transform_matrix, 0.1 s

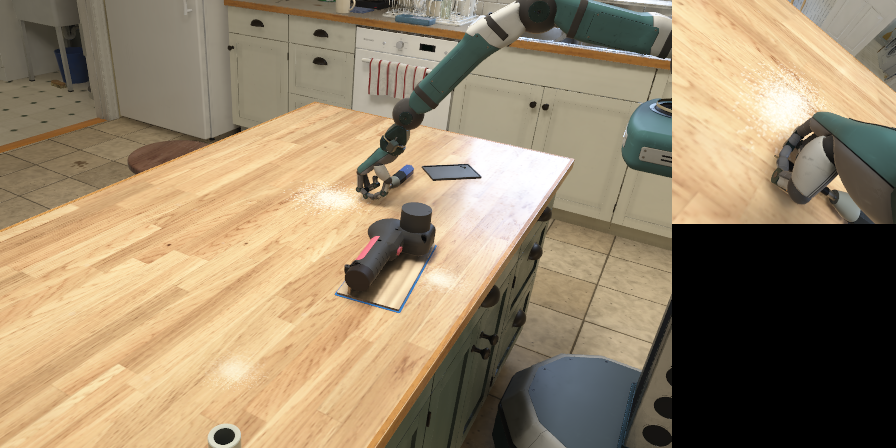R 668 194 9, -29 11 -95, 96 1 -29, 0, tips 18 40 106, 20 53 107, 6 45 63. Base. Camera 78 1395 653, 45 -76 -47, -85 -53 4
matrix: 0.027 0.956 -0.292 0.668 0.993 0.006 0.114 0.194 0.111 -0.293 -0.950 0.009; gripper: 0.000; thumb: 0.018 0.040 0.106; index: 0.020 0.053 0.107; middle: 0.006 0.045 0.063
base: 0.000 0.000 0.000

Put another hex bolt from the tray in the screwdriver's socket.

matrix: 0.006 0.982 -0.188 0.668 0.990 0.020 0.138 0.194 0.139 -0.187 -0.972 0.010; thumb: 0.018 0.042 0.105; index: 0.020 0.048 0.104; middle: 0.007 0.045 0.063
